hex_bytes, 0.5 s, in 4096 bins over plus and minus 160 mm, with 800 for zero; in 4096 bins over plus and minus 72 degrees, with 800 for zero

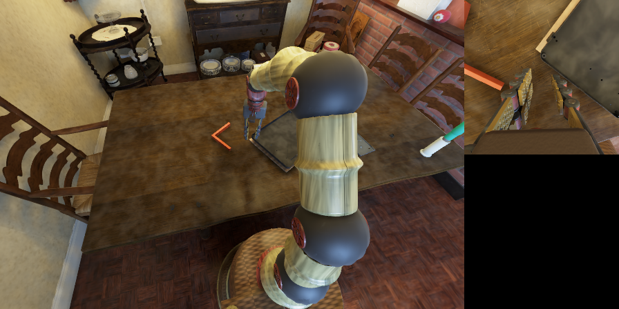R 94 670 585, 0 100 -5, 99 -1 -16, 33. Base. Camera 1524, 0 82 57, 100 0 0

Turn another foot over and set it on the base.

3B045C8258018145EEC06800800800
